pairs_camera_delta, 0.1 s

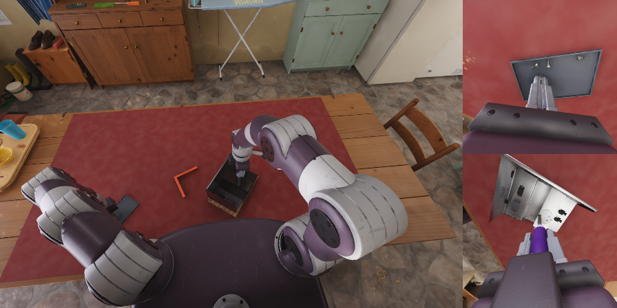R 37 68 835, 0 54 84, -13 -84 53, 31. L -548 295 936, 5 58 81, 77 -53 34, 2. Base. Camera 1725, 0 -54 -84

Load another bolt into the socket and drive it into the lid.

R: position x=+0 y=+1 z=+4 grip=-10 | L: position x=+0 y=+1 z=+1 rotation rx=-0.1 ry=+0.1 rz=+0.0 grip=-2 | base forward=+0 left=+0 turn_left=+0.0
